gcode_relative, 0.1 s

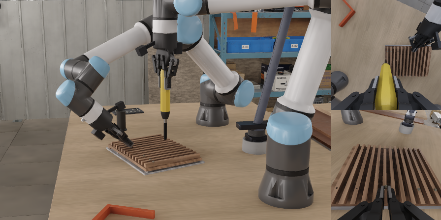R 479 17 66, -69 -20 -69, -36 93 9, 6. L 362 154 298, 1 -1 -100, 36 -93 1, 29. Camera 569 1569 539, -14 -96 -23, -99 15 0

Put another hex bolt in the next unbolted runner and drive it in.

T1 G91 G1 X0.0 Y-0.1 Z-0.5 A0.0 B0.0 C0.0 S6.9
T2 G91 G1 X0.0 Y-0.1 Z0.0 A0.0 B0.0 C0.0 S19.4
